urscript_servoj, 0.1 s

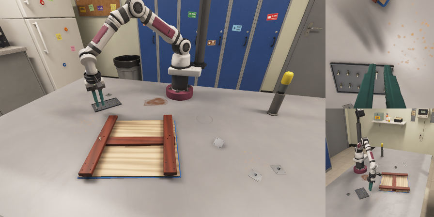R joints 43 49 83 -30 57 85, 315 -352 56, -14 -13 -98, 74 -68 -1, 14. Camera 867 158 434, -81 -26 -52, -29 96 -2
servoj([0.7454, 0.8616, 1.4556, -0.5177, 0.9929, 1.4756])
rq_move(210)

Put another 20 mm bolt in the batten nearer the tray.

servoj([0.7169, 0.8958, 1.4730, -0.7236, 0.9871, 1.6583])
